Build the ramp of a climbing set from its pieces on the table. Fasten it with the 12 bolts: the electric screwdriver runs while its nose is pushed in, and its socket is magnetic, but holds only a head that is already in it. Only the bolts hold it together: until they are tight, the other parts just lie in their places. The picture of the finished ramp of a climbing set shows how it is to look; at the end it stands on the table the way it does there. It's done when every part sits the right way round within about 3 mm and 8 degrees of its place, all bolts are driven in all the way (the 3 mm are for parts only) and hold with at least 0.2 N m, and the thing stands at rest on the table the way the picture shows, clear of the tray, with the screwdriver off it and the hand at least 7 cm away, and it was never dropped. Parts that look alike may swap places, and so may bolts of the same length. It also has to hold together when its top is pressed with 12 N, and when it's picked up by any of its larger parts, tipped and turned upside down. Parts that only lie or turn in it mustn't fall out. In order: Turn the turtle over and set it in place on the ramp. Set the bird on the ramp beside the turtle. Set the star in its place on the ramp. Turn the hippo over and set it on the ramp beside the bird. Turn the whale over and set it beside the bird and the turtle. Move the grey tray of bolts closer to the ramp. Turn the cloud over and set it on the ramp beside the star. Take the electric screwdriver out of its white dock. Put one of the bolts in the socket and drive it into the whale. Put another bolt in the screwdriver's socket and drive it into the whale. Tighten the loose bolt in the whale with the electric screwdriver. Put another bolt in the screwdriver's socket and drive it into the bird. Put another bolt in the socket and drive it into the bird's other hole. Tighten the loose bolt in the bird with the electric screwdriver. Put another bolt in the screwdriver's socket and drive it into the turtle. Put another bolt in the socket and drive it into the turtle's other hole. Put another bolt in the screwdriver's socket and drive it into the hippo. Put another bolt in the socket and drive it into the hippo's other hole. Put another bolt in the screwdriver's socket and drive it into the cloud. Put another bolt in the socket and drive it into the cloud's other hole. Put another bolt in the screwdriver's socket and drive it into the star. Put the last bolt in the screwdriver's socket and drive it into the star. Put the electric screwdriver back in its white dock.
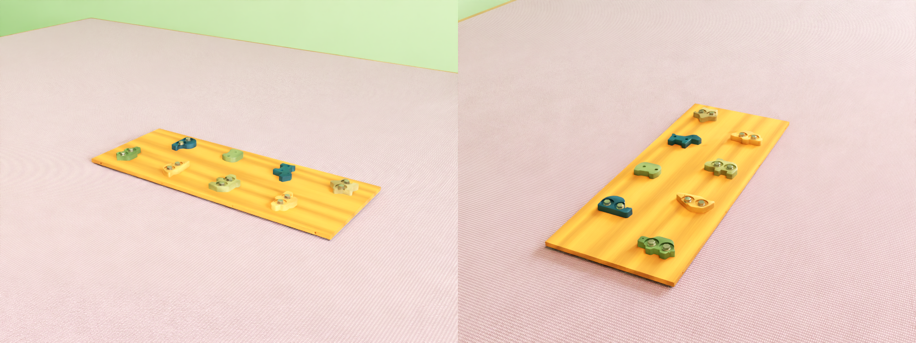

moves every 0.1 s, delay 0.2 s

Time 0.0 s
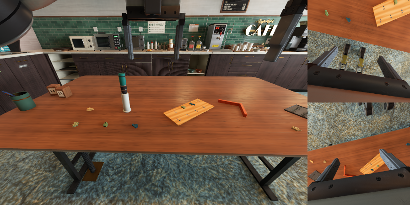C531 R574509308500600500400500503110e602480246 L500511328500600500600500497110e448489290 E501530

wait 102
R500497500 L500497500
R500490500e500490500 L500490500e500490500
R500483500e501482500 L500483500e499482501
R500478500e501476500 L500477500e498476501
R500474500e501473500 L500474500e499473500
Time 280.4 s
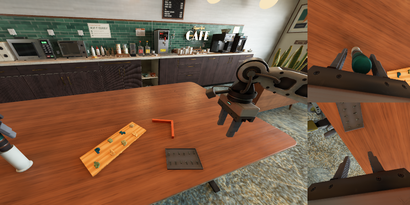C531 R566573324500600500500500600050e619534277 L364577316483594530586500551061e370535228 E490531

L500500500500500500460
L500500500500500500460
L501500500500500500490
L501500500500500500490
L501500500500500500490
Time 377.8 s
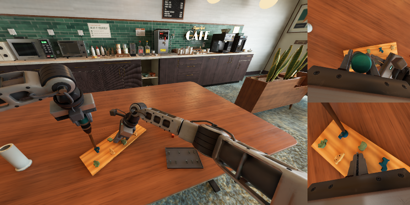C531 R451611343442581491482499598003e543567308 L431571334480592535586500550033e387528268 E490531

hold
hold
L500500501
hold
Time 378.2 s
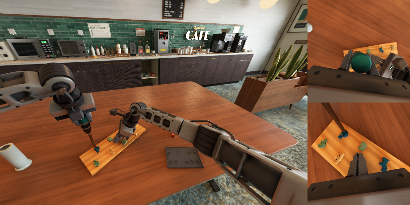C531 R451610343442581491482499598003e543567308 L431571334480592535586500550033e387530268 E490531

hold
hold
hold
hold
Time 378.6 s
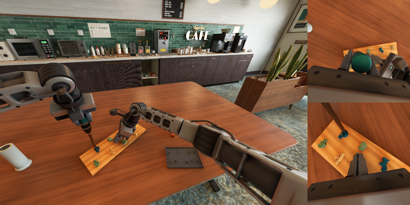C531 R451610343442581491482499598003e543567308 L431571334480592535586500550033e387530268 E490531

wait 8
L500501502
L500502502
L500503501
L499504501
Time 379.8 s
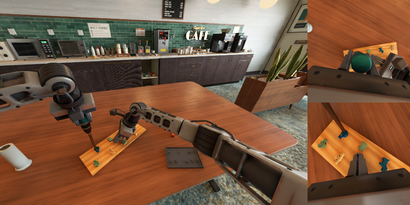C531 R451610343442581491482499598003e543567308 L431571334480592535586500550033e387530268 E490531

L499505501
L500506501
L500507501
L500507501
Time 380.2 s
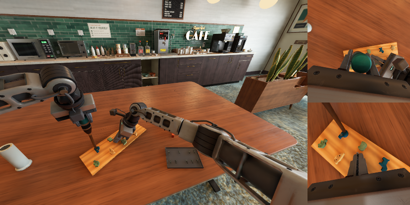C531 R451610343441581491482498598003e543567308 L431572334480592535586500550033e387531269 E490531

hold
L499506501
L499507501
hold
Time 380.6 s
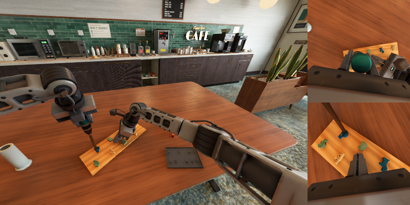C531 R451610343441581491482498598003e543567308 L431573334480592535586500550033e387531269 E490531

hold
L500507501
hold
L499507501
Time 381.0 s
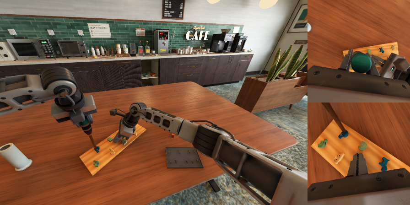C531 R451610343441581491482498598003e543567308 L431573334480592535586500550033e387531268 E490531

L499508501
hold
hold
L499508502
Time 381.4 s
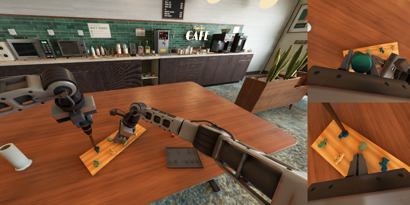C531 R451610343441581491482498598003e543567308 L431574334480591535586500550033e387531268 E490531

hold
L499509501
hold
hold
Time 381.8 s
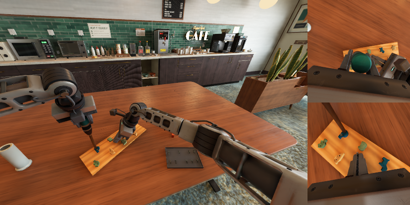C531 R451610343441581491482498598003e543567308 L431574334480592535586500550033e387531269 E490531

hold
hold
hold
hold
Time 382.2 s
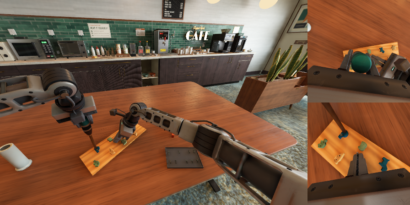C531 R451610343441581491482498598003e543567308 L431574334480591535586500550033e387531269 E490531

hold
hold
hold
hold
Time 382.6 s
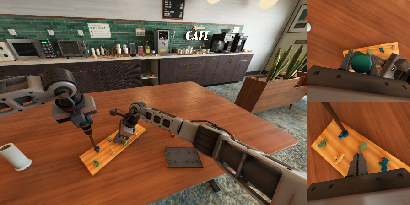C531 R451610343441581491482498598003e543567308 L431574334480591535586500550033e387531268 E490531

hold
hold
hold
hold
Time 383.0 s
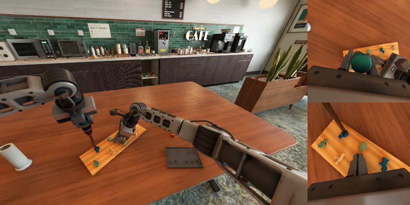C531 R451610343441581491482498598003e543567308 L431574334480591535586500550033e387531268 E490531

hold
hold
Le501521502
Re497502498
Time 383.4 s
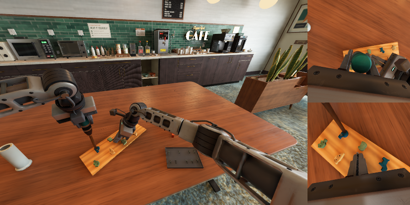C531 R451610343441581491482498598003e543567308 L431574334480591535586500550033e387531268 E490531

hold
hold
hold
hold
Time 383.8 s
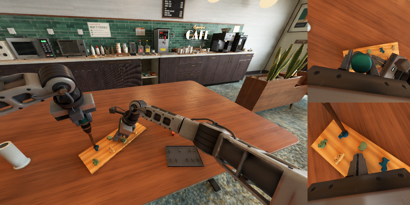C531 R451608343442581491482498598003e543566308 L431572334480592535586499551033e387534269 E490531

hold
L500506501
hold
hold
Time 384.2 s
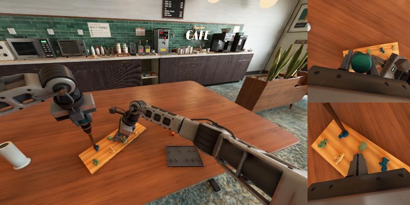C531 R451608343441581491482498598003e543566308 L431572334480591535586500551033e387534269 E490531

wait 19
L499502501
L499498501
L500495501
L500491501
L502489499
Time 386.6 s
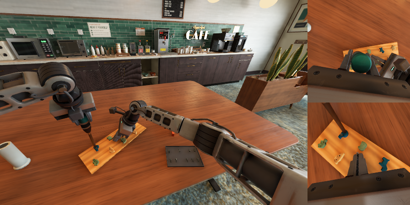C531 R451608343441581491482499598003e543566308 L431571334480592535586500550033e387533269 E490531

L504492497
L506497496
L507500496
L504503498
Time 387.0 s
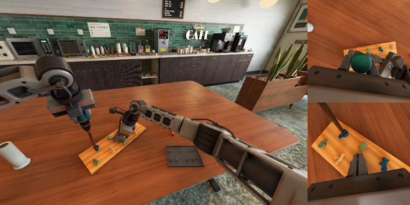C531 R451608343442581491482499598003e543566308 L432567333480592535586500550033e388532269 E490531

L501503500
hold
hold
hold
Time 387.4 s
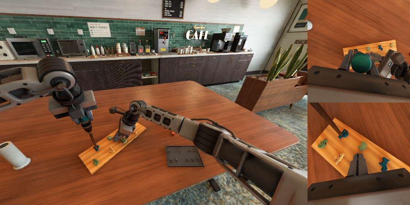C531 R451608343442581491482499598003e543566308 L434568332480592535586500550033e388532270 E490531

hold
Le500504501
hold
hold
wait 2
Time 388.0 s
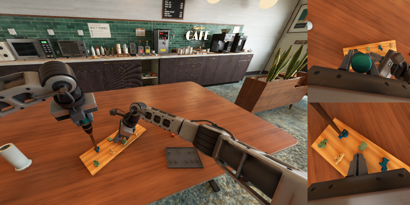C531 R451610343442581491482499598003e543567308 L434570332480592535586500550033e388535270 E490531

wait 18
L500501501
L500503501
L500505501
L499505501
